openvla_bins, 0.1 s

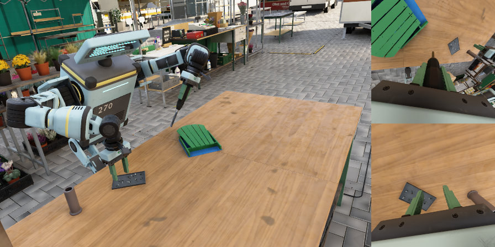R -258 199 1075, 8 91 41, -58 38 -72, 49. L -14 -130 1343, -37 92 14, -51 -8 -86, 33. Base. Camera 1484, -9 -91 -41

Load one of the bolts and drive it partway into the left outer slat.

128 128 128 128 128 128 113 128 128 128 128 128 128 0 129 134 128
